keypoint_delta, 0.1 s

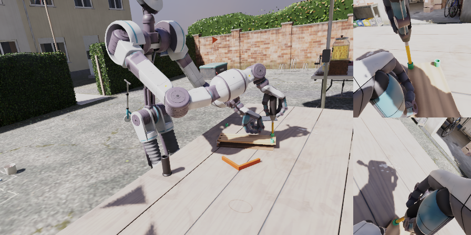R 479 421 1209, -10 99 -1, 98 10 -14, 24, tips 23 36 153, 34 79 153, 8 82 153. L 388 549 1241, -6 91 -40, -99 0 14, 0, tips 24 -50 132, 28 -67 134, 9 -55 81. Base. Camera 1352, -3 31 95, 99 11 0

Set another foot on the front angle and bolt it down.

R500501500515502498485499502t501526492i498490497m500486494 L500500500495500501504500500t500499500i500502499m500500501 B500500500
